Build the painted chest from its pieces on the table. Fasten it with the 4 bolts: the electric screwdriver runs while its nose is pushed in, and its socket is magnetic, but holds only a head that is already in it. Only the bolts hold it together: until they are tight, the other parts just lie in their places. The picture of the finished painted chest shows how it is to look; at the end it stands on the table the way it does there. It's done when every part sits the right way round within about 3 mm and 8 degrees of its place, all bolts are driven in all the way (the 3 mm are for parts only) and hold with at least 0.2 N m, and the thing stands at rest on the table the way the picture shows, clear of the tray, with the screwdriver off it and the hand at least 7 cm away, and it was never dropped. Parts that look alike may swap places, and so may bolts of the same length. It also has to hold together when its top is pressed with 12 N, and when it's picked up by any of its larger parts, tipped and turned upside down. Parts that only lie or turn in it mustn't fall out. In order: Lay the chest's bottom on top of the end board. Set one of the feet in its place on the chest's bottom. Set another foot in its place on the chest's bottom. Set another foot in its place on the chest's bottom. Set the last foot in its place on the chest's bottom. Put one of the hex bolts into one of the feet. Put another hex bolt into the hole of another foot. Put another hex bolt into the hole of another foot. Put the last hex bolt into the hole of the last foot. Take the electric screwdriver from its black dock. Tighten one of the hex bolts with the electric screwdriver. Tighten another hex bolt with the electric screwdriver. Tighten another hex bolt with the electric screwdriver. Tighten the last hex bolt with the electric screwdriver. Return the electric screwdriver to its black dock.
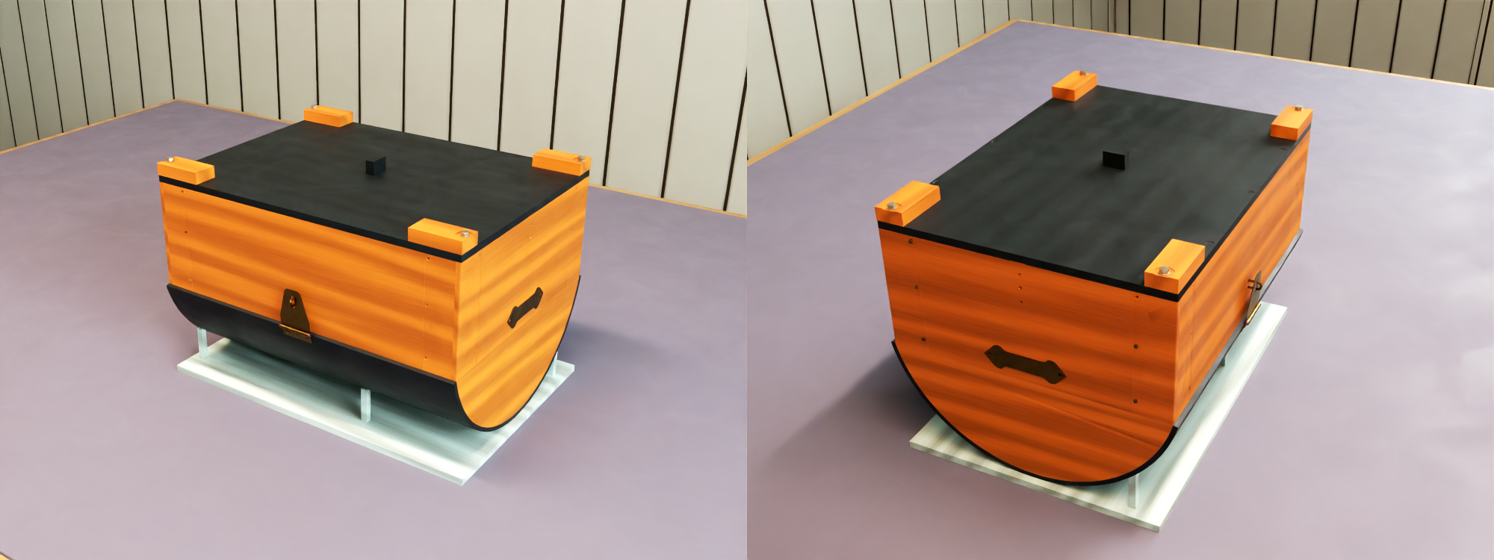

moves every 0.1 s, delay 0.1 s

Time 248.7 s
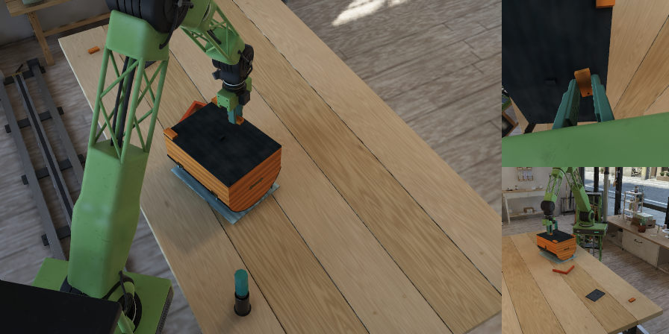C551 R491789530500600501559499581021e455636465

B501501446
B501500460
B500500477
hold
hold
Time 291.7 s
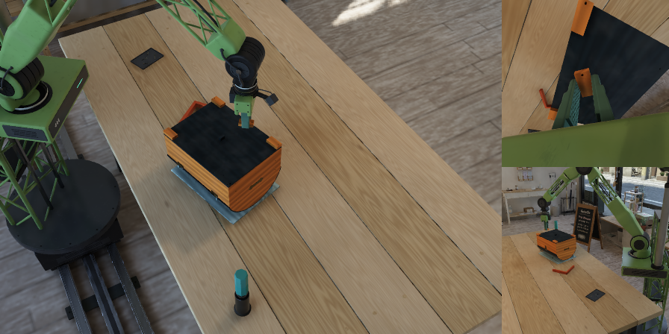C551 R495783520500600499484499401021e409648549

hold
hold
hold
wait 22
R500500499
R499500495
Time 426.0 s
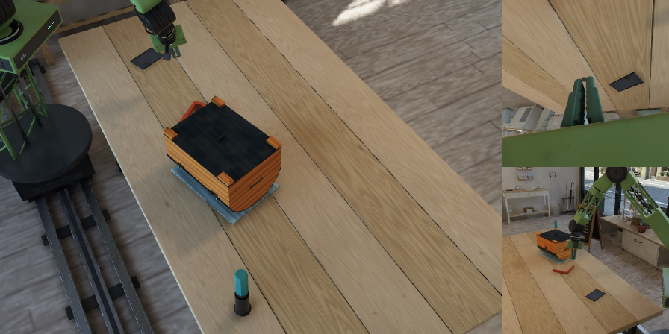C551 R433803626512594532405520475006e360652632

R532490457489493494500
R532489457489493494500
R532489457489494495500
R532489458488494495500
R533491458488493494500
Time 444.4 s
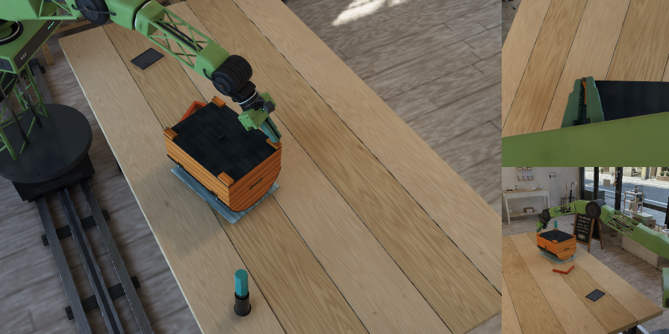C551 R522790510556577467448501415006e390717590

hold
hold
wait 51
R500500499
hold
hold
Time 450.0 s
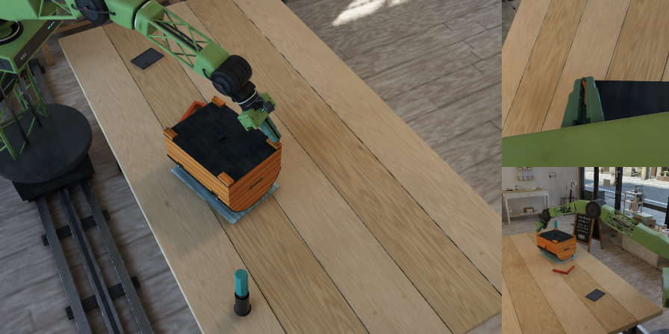C551 R521790509555577467448501415006e390717590

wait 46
R500501500
hold
R500502500
hold
R500501500
hold
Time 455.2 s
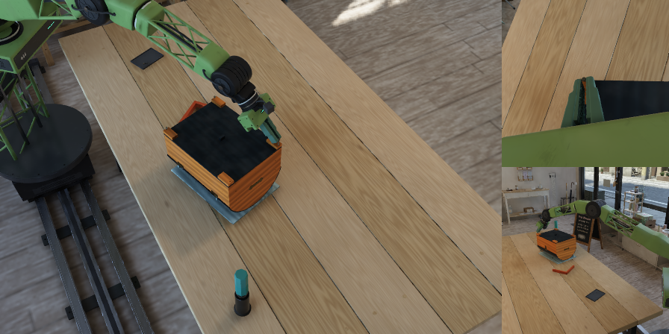C551 R521790509556577467448501415006e390717590

hold
R500501500
R499501500
R499502500
R499502500
R500503500
R500503500
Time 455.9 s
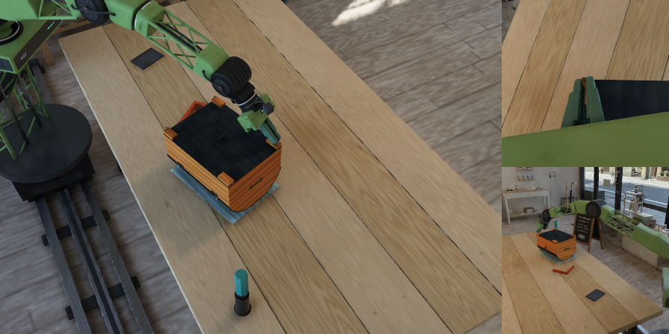C551 R521791509556576467448501415006e390717590

R500502500
hold
hold
R500500500
hold
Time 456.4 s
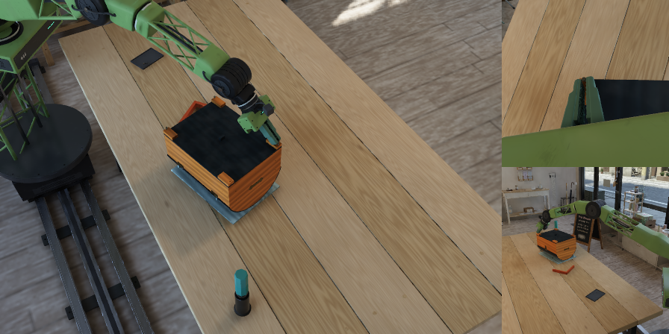C551 R521792509556577467448501415006e390718589

hold
hold
hold
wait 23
R500500500500500500514
R500500500500500500508
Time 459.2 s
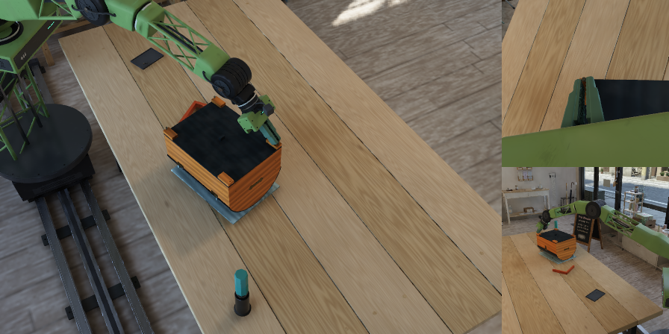C551 R521792509556577467448501415006e390718589

hold
hold
hold
hold
hold
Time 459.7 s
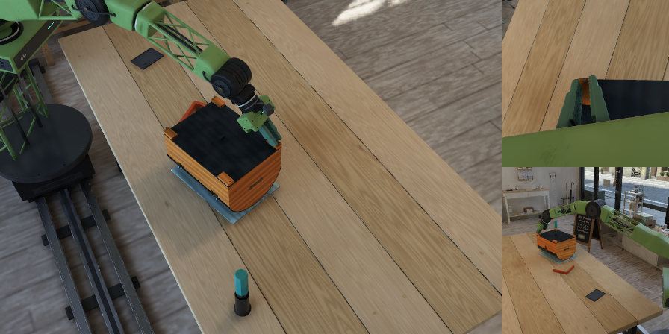C551 R521792509556577467448501415014e390718589

hold
hold
hold
hold
hold
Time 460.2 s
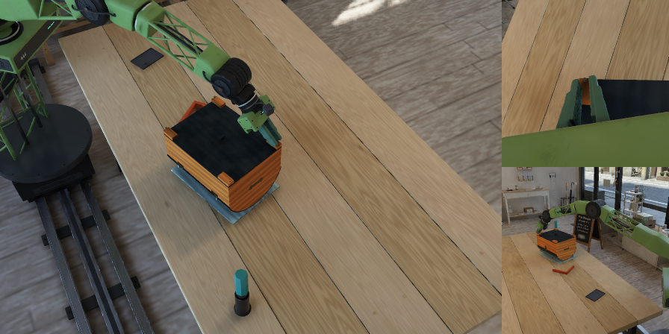C551 R521792509556577467448501415014e390718589

hold
hold
hold
hold
hold
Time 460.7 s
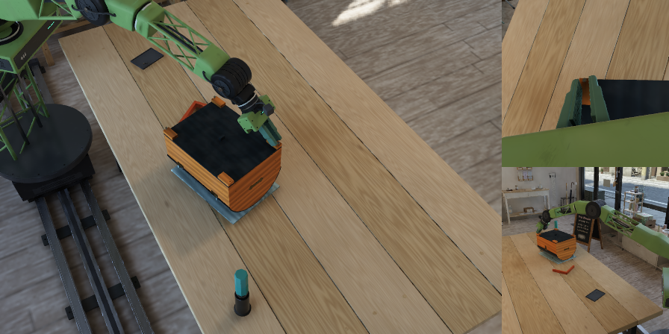C551 R521792509556577467448501415014e390718589

hold
hold
hold
hold
hold
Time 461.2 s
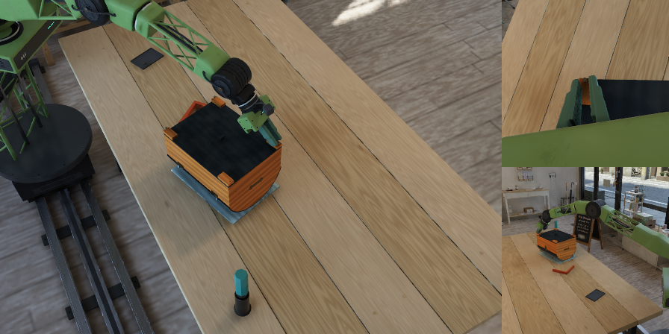C551 R521792509556577467448501415014e390718589

hold
hold
hold
hold
hold
